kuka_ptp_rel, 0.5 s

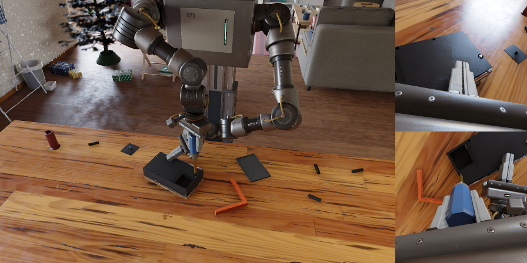R joints 101 -11 -119 83 -60 14 37, 490 48 222, 0 0 -100, -53 -85 0, 34. L joints 44 19 -107 99 20 -33 -130, 431 -82 73, 50 -72 -49, -82 -57 0, 1. Torso joints 827. Base. Camera 1225 274 892, -75 -22 -62, -27 96 -2

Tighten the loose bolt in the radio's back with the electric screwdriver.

R: PTP_REL {A1 1.13, A2 0.50, A3 0.79, A4 0.97, A5 -0.58, A6 0.54, A7 0.34}
R: GRIP(0.0)
L: PTP_REL {A1 0.37, A2 0.90, A3 0.05, A4 2.21, A5 0.11, A6 -1.19, A7 -0.45}
L: GRIP(5.3)
